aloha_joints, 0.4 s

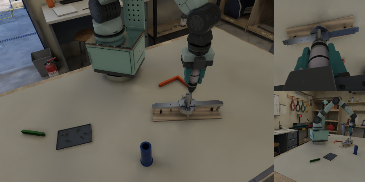R joints -58 38 4 95 -3 47 45, 248 421 231, 0 0 -100, 32 -95 0, 36. Camera 799 422 670, -68 -28 -68, -32 94 -7
[-1.010, 0.656, 0.077, 1.665, -0.054, 0.827, 0.788, 0.38]

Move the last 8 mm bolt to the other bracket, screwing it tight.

[-1.013, 0.665, 0.077, 1.676, -0.055, 0.806, 0.791, 0.00]
